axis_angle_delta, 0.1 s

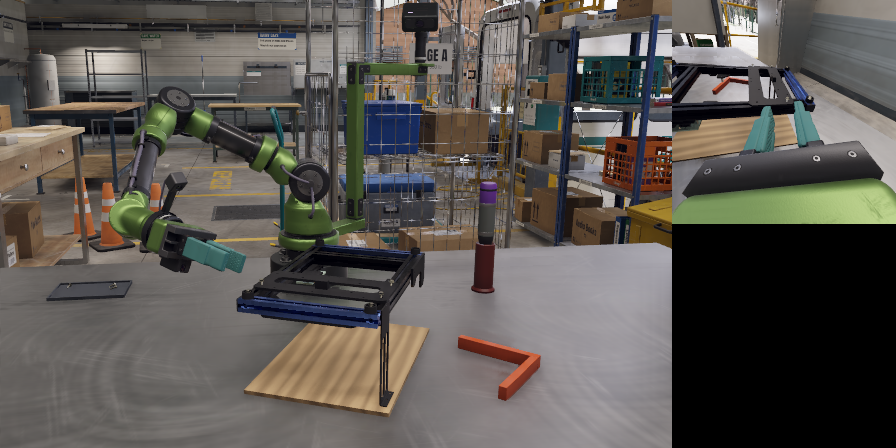R 184 -415 165, 98 5 -17, 10 -94 31, 30. Camera 859 -1052 431, -58 78 -22, 80 60 0

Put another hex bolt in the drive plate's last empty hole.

position: -2.7 0.2 -0.8; rotation: -0.89 0.36 0.27 9.1
